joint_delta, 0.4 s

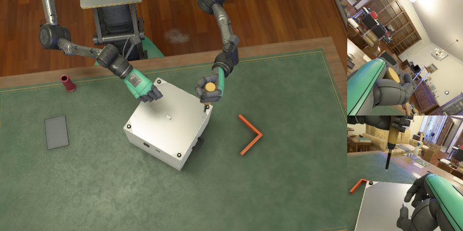R joints 70 3 -47 76 46 -60 31, 610 158 286, 5 49 -87, 86 42 28, 2, tips 18 34 106, 18 60 108, 6 43 74, -10 40 66, -21 39 60. L joints 71 47 -39 66 135 -33 22, 713 256 459, 25 -96 11, -96 -26 -8, 0, tips 36 -63 102, 20 -36 70, 5 -35 69, -9 -33 62, -22 -32 59. Torso joints 242. Base. Camera 1094 150 1296, -36 5 -93, 14 99 0

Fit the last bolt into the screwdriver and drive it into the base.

R500499500501499500501501t500500500i501500500m500501500r500500500l500500500 L492500505501501498493500t499498499i502492486m499489492r500490496l500492491
